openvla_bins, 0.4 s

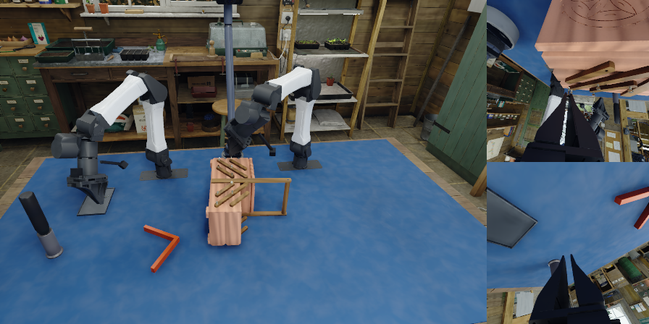R -470 127 964, -1 100 5, 92 2 -38, 11. L -39 -31 1049, -70 48 53, -25 53 -81, 6. Camera 744, 2 -83 -55

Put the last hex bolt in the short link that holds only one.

94 113 192 199 164 145 36 128 128 128 128 128 128 0
